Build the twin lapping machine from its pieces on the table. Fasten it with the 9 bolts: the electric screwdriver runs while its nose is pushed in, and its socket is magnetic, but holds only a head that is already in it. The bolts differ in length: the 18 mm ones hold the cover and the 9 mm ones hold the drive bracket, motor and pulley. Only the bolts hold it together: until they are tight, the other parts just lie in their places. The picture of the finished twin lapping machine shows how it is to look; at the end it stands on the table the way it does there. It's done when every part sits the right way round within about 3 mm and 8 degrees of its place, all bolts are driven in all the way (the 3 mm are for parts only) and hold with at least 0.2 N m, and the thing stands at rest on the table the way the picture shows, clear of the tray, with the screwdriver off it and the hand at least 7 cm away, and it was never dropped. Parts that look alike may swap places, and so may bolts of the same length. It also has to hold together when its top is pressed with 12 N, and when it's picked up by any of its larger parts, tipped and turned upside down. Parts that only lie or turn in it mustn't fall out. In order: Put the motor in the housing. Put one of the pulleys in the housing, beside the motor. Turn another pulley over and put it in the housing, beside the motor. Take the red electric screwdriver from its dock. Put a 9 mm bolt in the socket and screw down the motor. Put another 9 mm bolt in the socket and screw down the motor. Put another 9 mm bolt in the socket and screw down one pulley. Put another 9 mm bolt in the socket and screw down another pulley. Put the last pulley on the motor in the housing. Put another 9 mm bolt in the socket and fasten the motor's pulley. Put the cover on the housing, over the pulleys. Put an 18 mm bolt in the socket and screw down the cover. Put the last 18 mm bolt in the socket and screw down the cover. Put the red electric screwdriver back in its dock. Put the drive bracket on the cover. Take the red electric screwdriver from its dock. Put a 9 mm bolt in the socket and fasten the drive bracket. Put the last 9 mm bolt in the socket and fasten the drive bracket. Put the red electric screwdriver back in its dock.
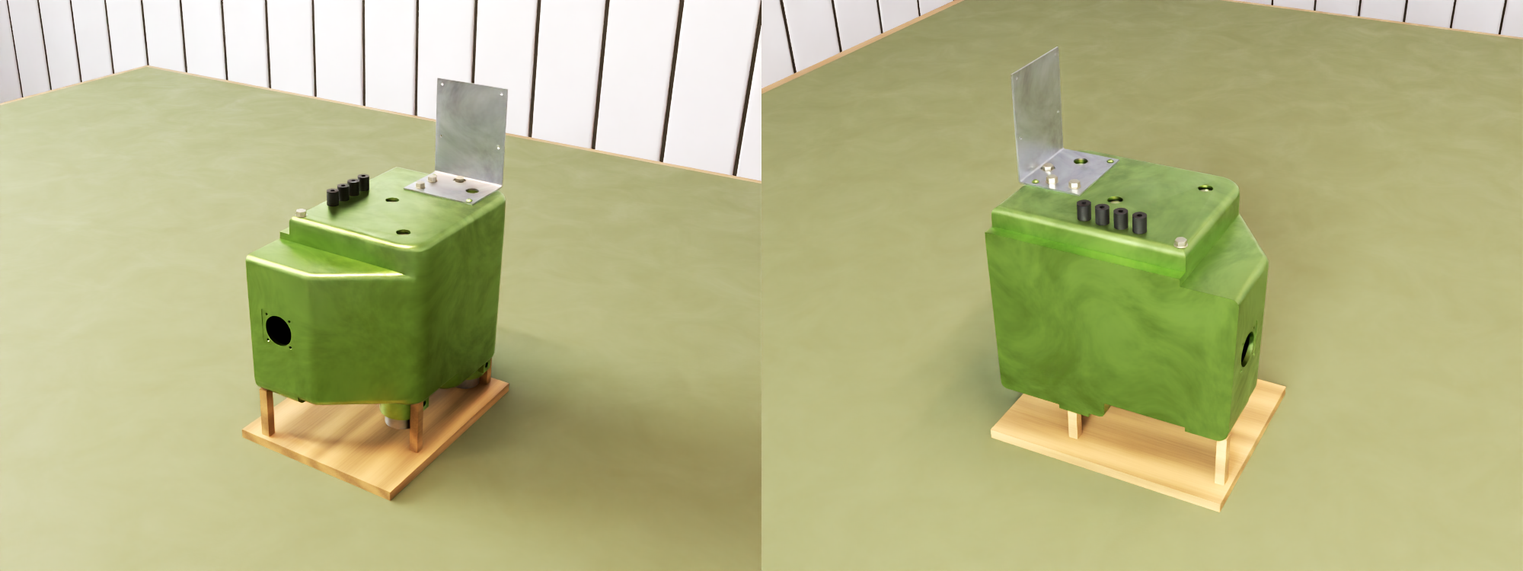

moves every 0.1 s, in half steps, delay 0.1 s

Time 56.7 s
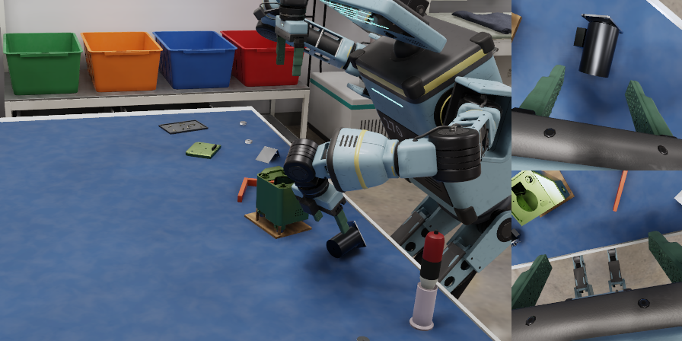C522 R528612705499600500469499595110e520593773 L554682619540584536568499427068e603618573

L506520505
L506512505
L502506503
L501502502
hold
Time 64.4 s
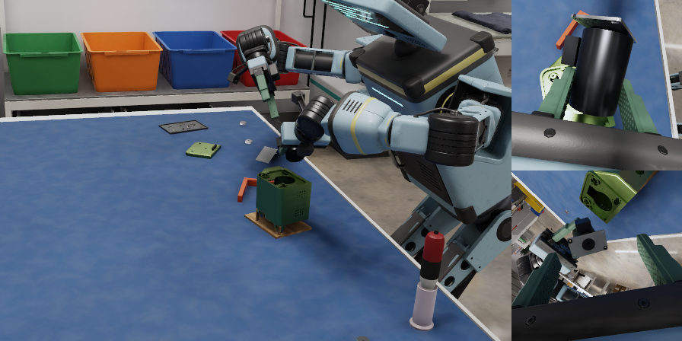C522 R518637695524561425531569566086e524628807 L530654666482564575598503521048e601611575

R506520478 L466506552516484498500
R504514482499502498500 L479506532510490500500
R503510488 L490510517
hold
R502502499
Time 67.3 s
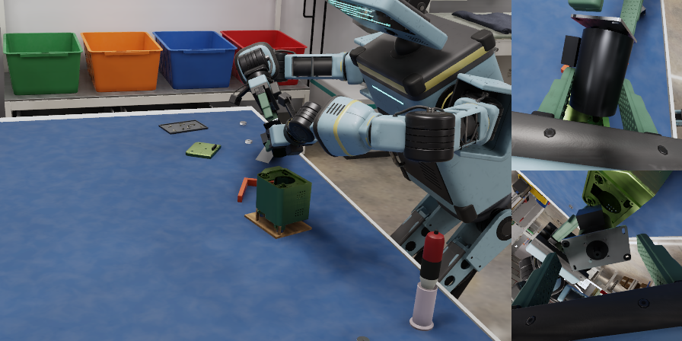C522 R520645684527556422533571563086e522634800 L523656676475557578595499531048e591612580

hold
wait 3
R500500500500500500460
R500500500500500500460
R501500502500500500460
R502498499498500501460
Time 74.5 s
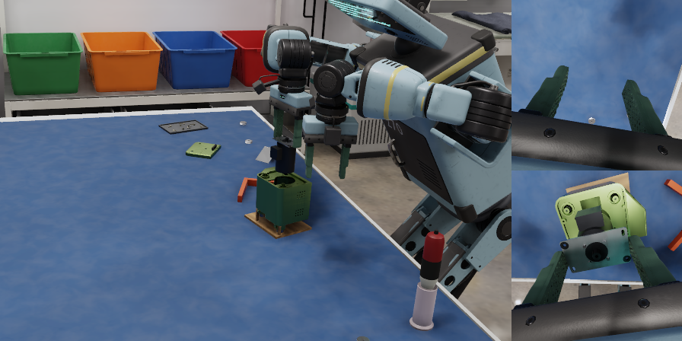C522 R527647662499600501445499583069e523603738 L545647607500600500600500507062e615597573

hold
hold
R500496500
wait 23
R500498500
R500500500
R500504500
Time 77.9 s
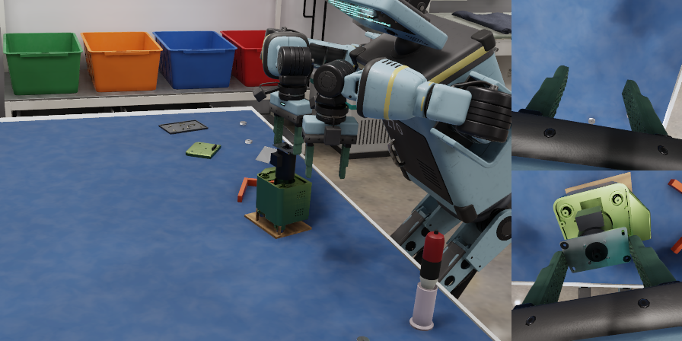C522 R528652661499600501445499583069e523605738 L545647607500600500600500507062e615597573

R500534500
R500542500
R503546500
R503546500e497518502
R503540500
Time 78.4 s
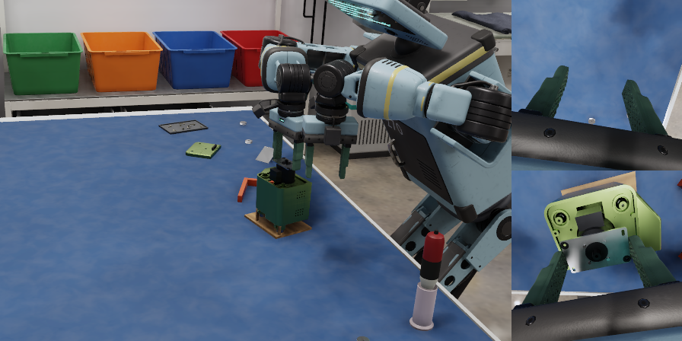C522 R528661662499600501445499583069e522611738 L545647607500600500600500507062e615597573

R501528502
R501514502
R501504502
hold
hold
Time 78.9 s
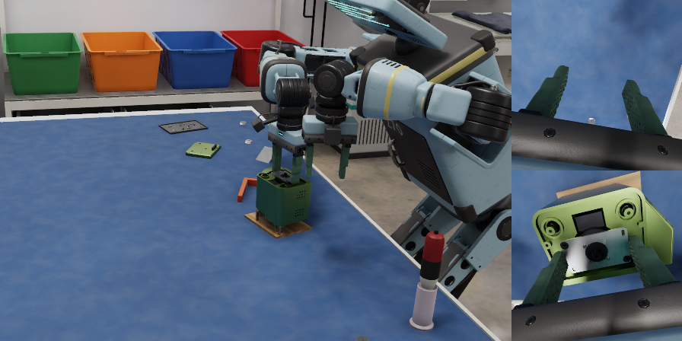C522 R528670662499600501445499583069e521614739 L545647607500600500600500507062e615597573

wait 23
R502498499
R502502499
R502504499
R502502499
R500500500
R500500500
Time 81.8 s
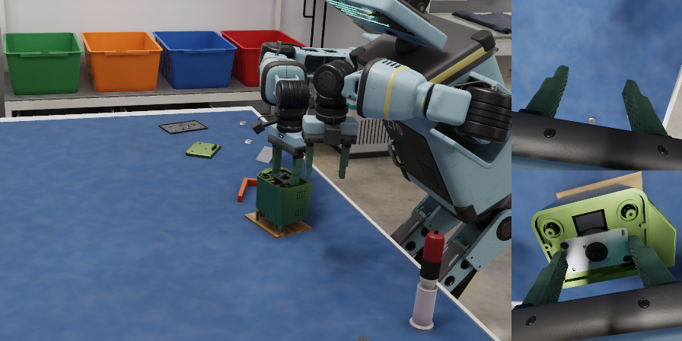C522 R528671662499600501445499583069e521615738 L545647607500600500600500507062e615597573

R500500500
R498498501
R498500501
R498502501
R498504501
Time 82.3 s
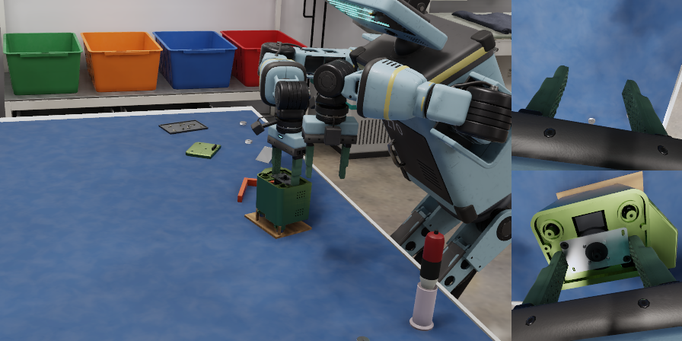C522 R528672662500600500445499583069e521615738 L545647607500600500600500507062e615597573

R500506500
R500508500
R500500500500500500500
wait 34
R498500501500500500514
R498500501500500500507
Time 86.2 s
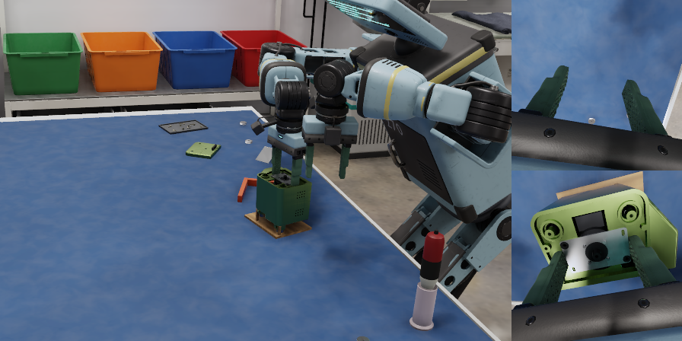C522 R528672662500600500445500583069e521615739 L545647607500600500600500507062e615597573

hold
hold
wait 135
R500502500500500500460
R500502500500500500460
R500500500500500500460
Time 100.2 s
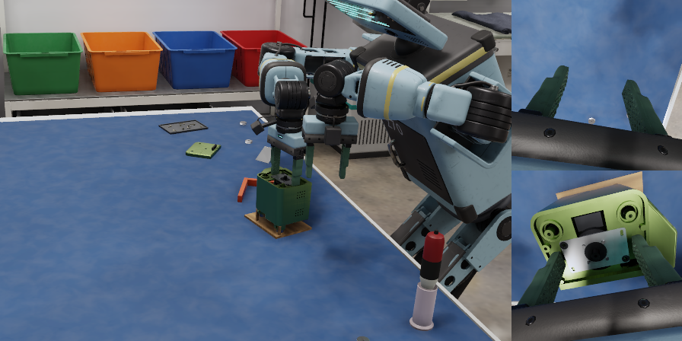C522 R528672662499600500445499583072e521615739 L545647607500600500600500507062e615597573

R500500503500500500490
R498500501500500500490
R500500500500500500490
R500500500
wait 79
R500500500500500500514
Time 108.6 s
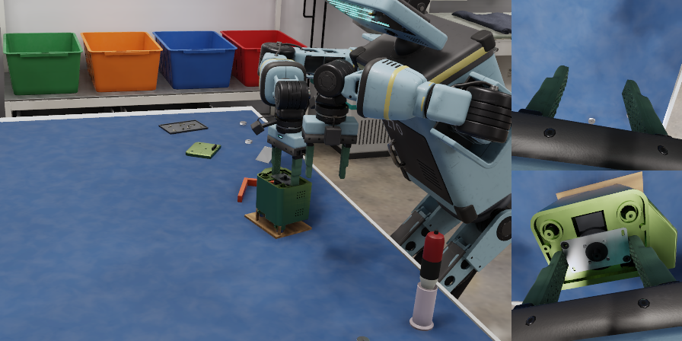C522 R528672662499600500445500583069e521615739 L545647607500600500600500507062e615597573

R500500500500500500507
hold
hold
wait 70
R500498500 L499506498
R500492500 L496518495500496500495
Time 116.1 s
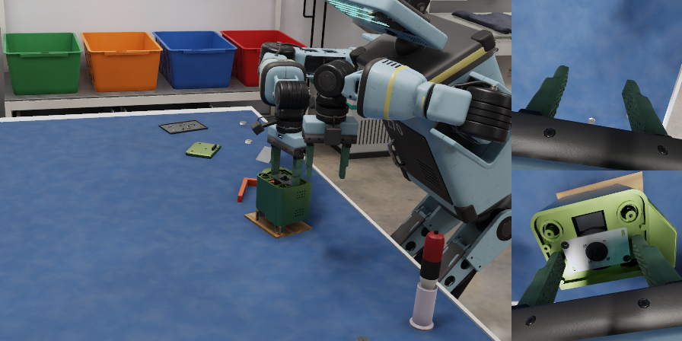C522 R528672662499600500445500583076e521615739 L545647607500600500600500507062e615597573

R500480503 L492534489500494500500
R498472504 L483550483500492500491
R494468516500502500500 L475568476500488500500
R489466535 L472582471500484500493
R481468556500504500500 L469590468501484502500e480528500
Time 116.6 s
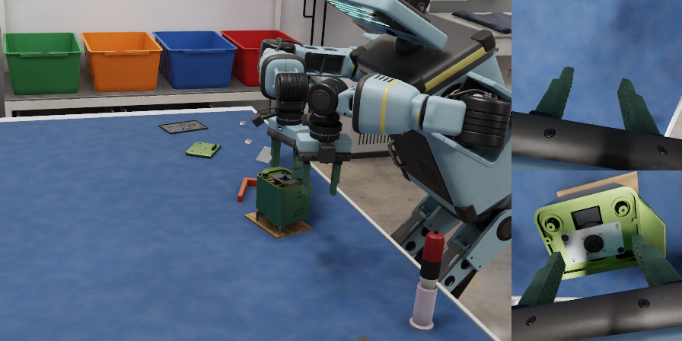C522 R527666663499600500445499584076e521612740 L542658603500600501599500514050e613602572

R475474572500506500500 L467592467501484502494
R472478584500508500500 L469584471500486500500
R469480591500508500500 L474574474498488501500
R469480594502508499500 L482554481500490503500
R469482597502508499500 L491534487500494500500
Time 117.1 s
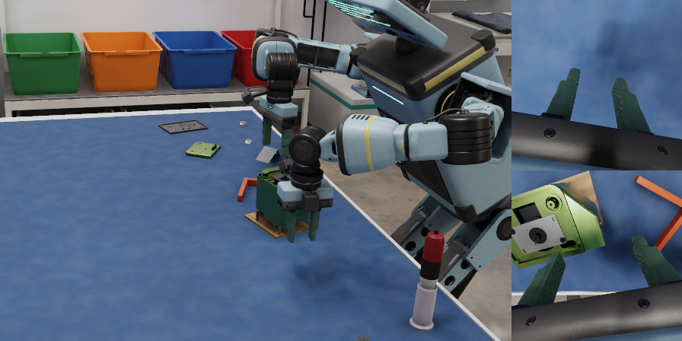C522 R520659684499600500450500587076e516609761 L533682595500600501596500528037e606610573

R470484598502508499500e505492595 L495516494500496500500
R470486595500508500500 Le498498501
R471484593500508500500
R467480591500508500500
R467482591502508499500 L502504499
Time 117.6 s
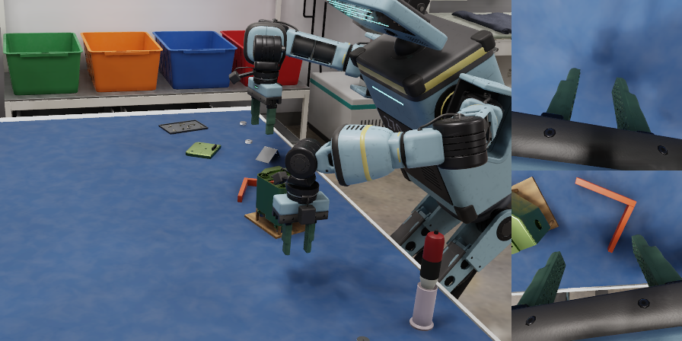C522 R512654710499600499457500590076e518608787 L532686593499600501595500531037e605612573

R469482591502508499500
R471482593502508499500
R472480594501508502500
R475482585501508502500e534498564
R478486572500506500500
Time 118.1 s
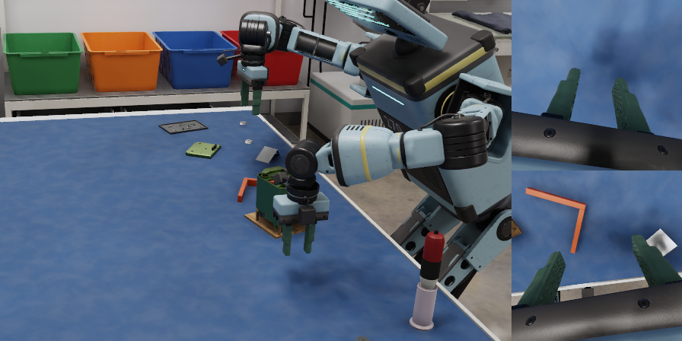C522 R504649736499600500464500593076e526609809 L532686593499600501595500531037e605612573

R481492556502504499500
R487496537502504499500
R493494517
hold
hold
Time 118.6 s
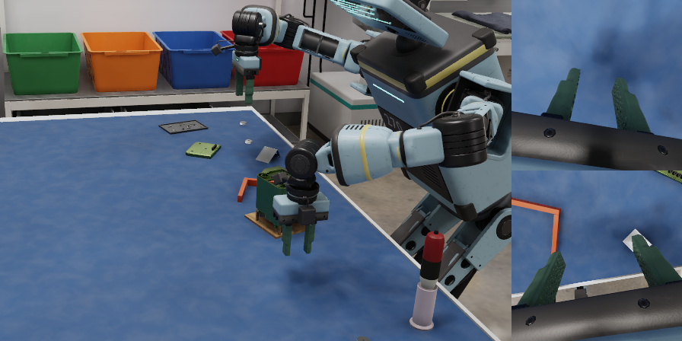C522 R500646750500600500468500595076e532610818 L532686593499600501595500531037e604611573

hold
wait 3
B499503500
B499508500
B498513500
R500500497 B497517500
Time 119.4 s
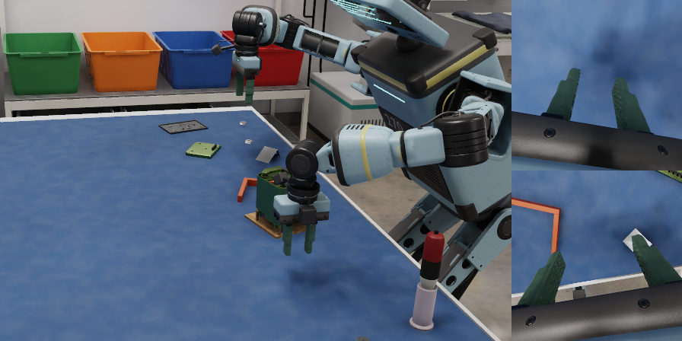C522 R500646749500600500468500595076e532609816 L532686592499600501595500531037e605611572

B496521500
B495525500
B495528500
B495531500
B494533500
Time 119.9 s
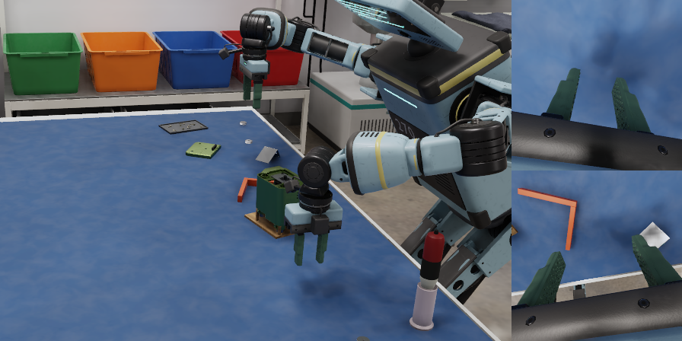C522 R505647739500600500468500595076e538610806 L538686583499600501595500531037e611611561

B494535500
B494536501
B493536501
B493536500
B494536500
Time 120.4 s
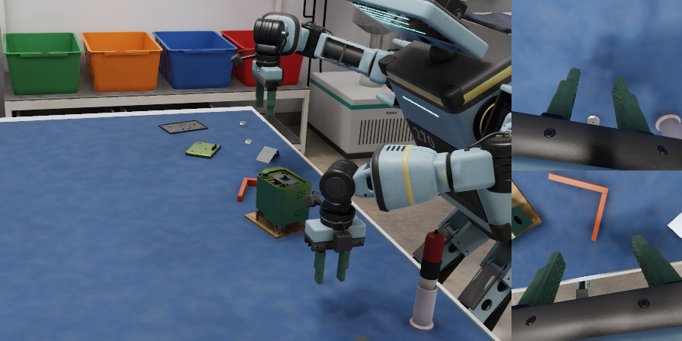C522 R514646721500600500468500595076e547610788 L547686565499600501595500531037e621611544

B494534500
B494532500
B495529500
B496526500
B496523500
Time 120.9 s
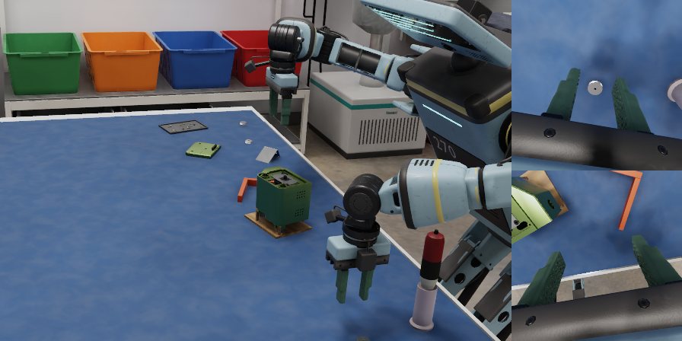C522 R524646703500600500468500595076e556610771 L557686547499600501595500531037e629611527

B496519500
B497515500
B498511500
B499506500
hold
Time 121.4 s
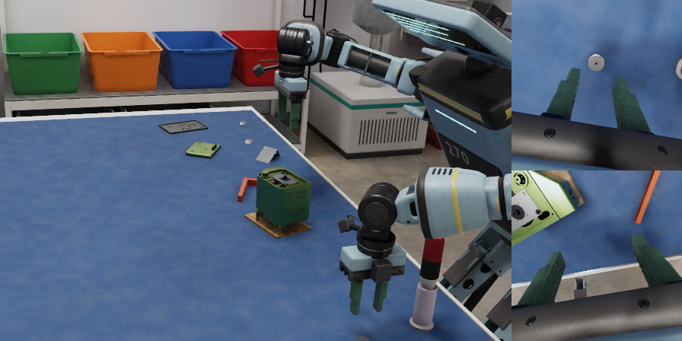C522 R529646694500600500468500595076e561610762 L562686538499600501595500531037e634611518

hold
hold
hold
hold
hold
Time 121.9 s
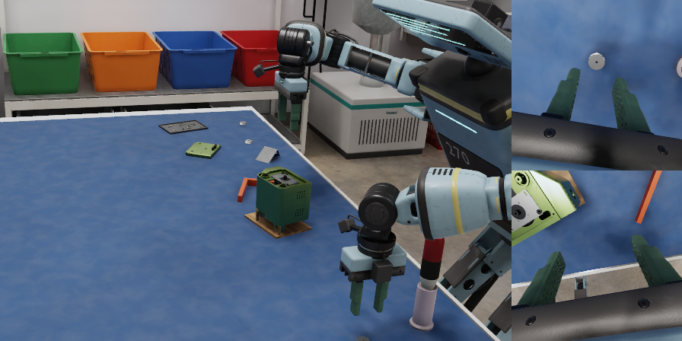C522 R529646694500600500468500595076e561610762 L562686538499600501595500531037e634611518

hold
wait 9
L500504500
L502510499
L502520499
L502532499
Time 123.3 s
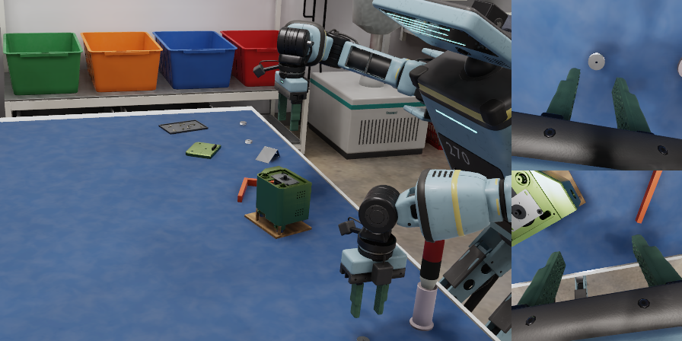C522 R529646694500600500468500595076e561610762 L562688537499600501595500531037e634611518

L499542498
L499548498
L499546498
L500538497
L502526499
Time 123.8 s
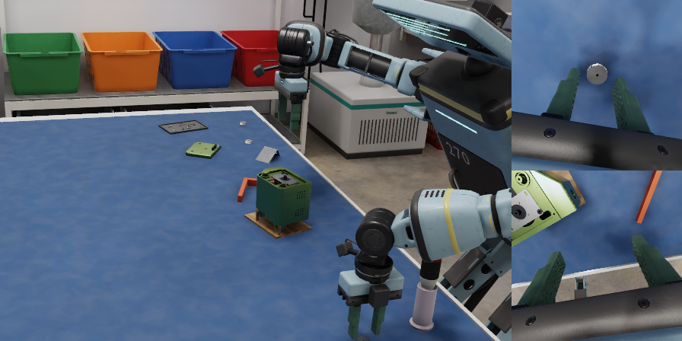C522 R529646694500600500468500595076e561610762 L562700537500600501595500531037e632616518

L502516499
L500510500
hold
L500502500
L500500500500500500462
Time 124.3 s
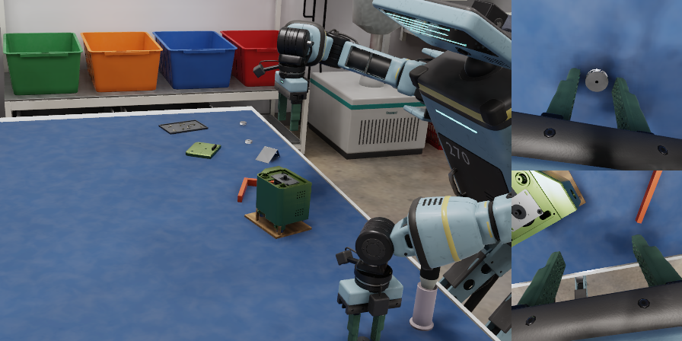C522 R529646694500600500468500595076e561610762 L562703537499600501595500531037e632618518

hold
hold
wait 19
L500498500
L500494500
L498484501
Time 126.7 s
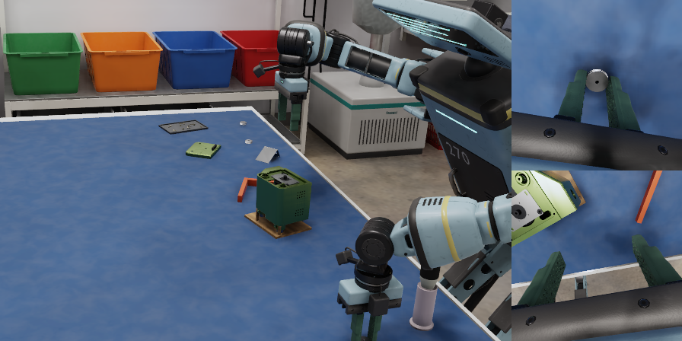C522 R529646694500600500468500595076e561610762 L562703537500600501595500531023e632618518

L498472504
L497462512502504499500
L491456529503510498500e490476507
Re500500500 L483452549503516498500
L478452568506520498500
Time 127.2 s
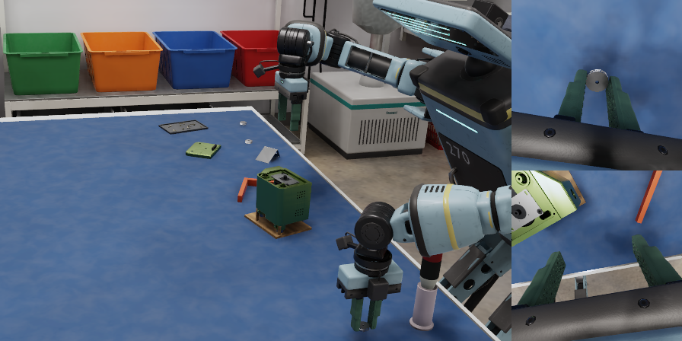C522 R529646694500600500468500595076e561609762 L561695540500600502596499528023e631615519

L475454582509524496500e460480524
L470446588509526496500
L469452591509526496500
L468456592510526497500
L468454592510526500500
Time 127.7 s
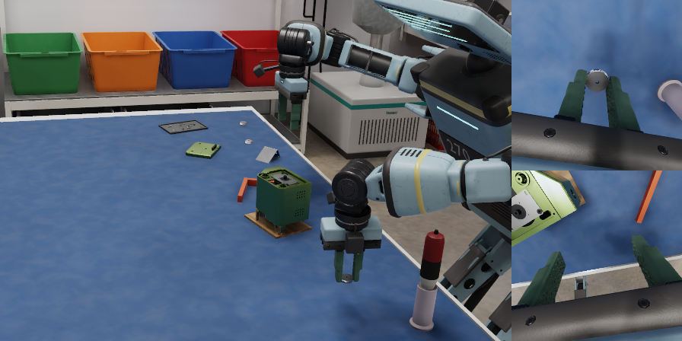C522 R529647694500600500468500595076e561609762 L554681562505599509600495505023e620609526

L469454591510526500500
L468452589512528499500
L467454588512528499500e451482552
Re499506498 L468454589510526500500
L467454591510524500500e454488560
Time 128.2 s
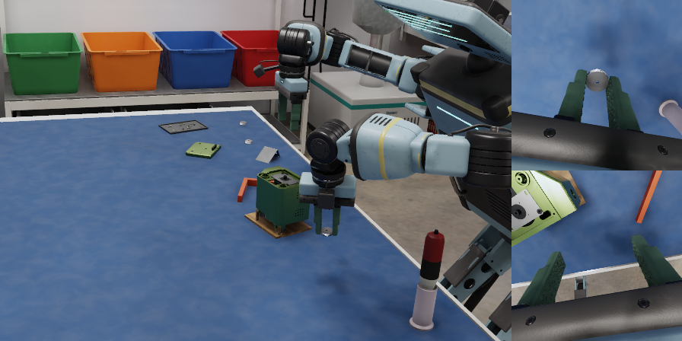C522 R529646694500600500468500595076e561608762 L546669585509598517598495481023e606605539

L470460585510524500500
L472458577510522503500
L483476562508518501500
L488478541507512503500
L494488522
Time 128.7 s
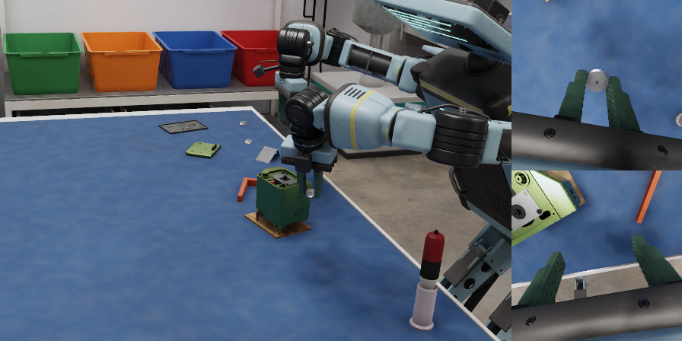C522 R529647694500600500468500595076e561609762 L538657610513596523591498458023e596603554

L499496508502502499500
hold
L500500500500500500500
hold
hold
B500498500
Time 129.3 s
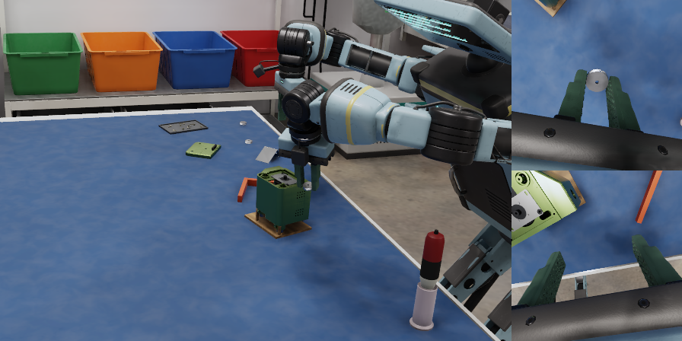C522 R529646694500600500468500595076e561609762 L537655613513596525589499455023e595603557

B500493500
B500486500
B500479500
B500474500
B500471500
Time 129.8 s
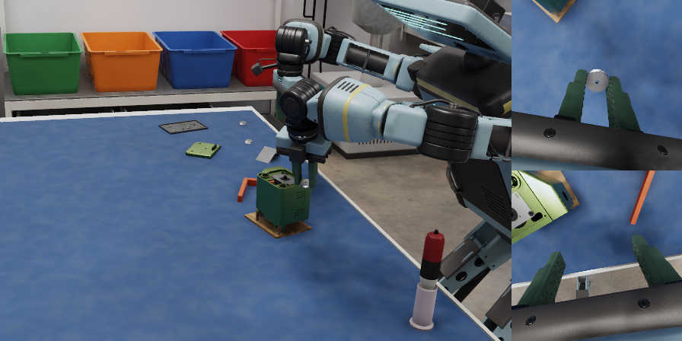C522 R528646699500600500468499595076e560609768 L536655618513596525589499455023e593603562

B501468499
B501467499
B500467500
B500468500
L502500499 B500470500
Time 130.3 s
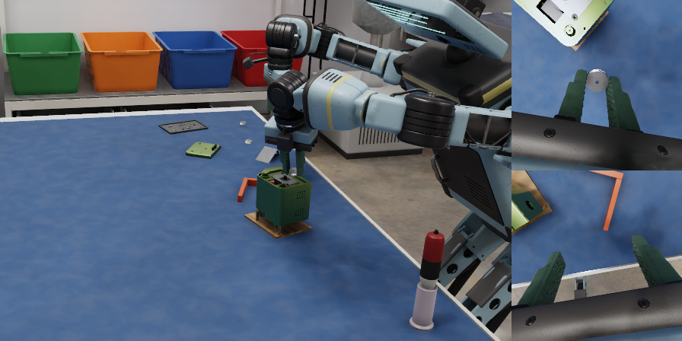C522 R522647716500600500468500595076e554609784 L530656635514596525589499455023e587603579

B500474500
B500479500
B500485500
B500491500
hold
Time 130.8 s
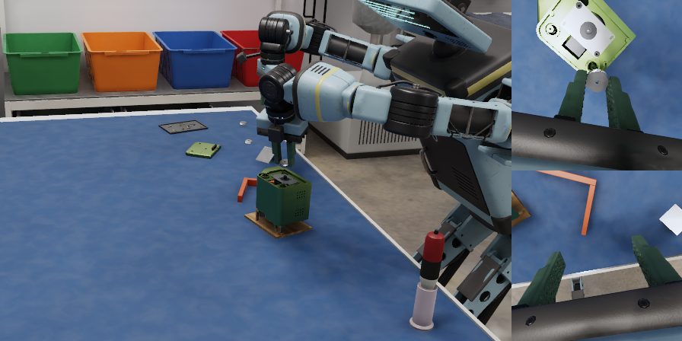C522 R518647729500600500468500595076e550609797 L526656648514596524589499455023e583603591

hold
hold
hold
hold
hold
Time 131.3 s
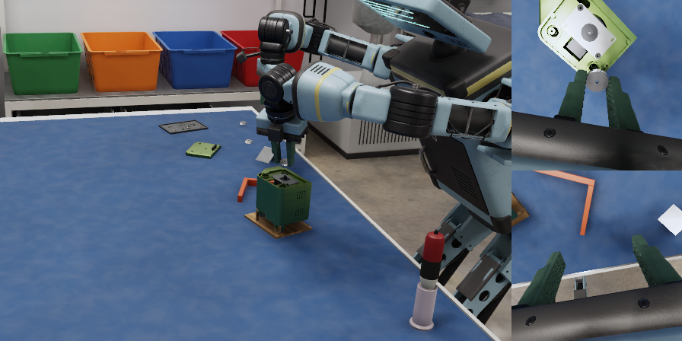C522 R518646729500600500468500595076e550609798 L525656648513596525589499455023e583603592

hold
hold
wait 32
L500506500
L500516500
L500530500
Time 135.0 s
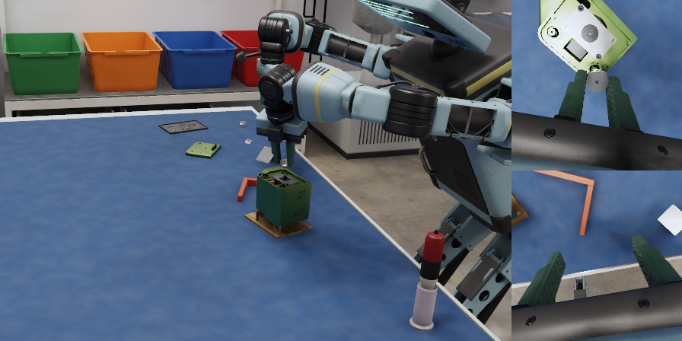C522 R517646730500600500468500595076e550609798 L525657649513596525589499455023e583603592

L500540500501498502500
L501540502
L500530500
L500518500498500501500
hold
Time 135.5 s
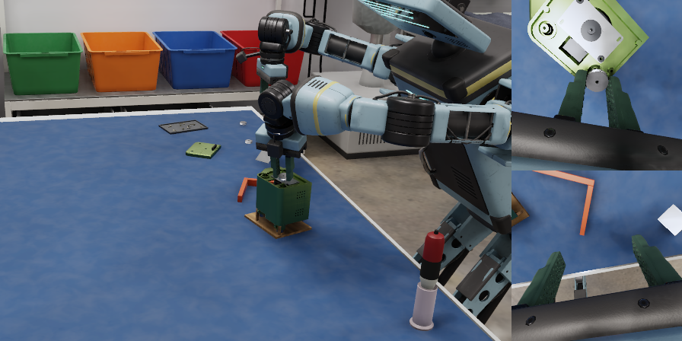C522 R517646729500600500468500595076e550609798 L525665649513596525590500456023e582608591

hold
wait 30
L498502501
L498504501
L500506500
L500506500
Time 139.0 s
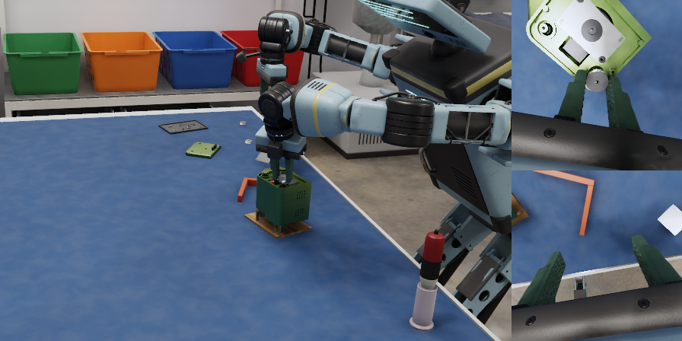C522 R517646730500600500468500595076e550609798 L525666649512596525590500456023e582608591

L500506500
L500506500
L500506500
L499506498
L499504498
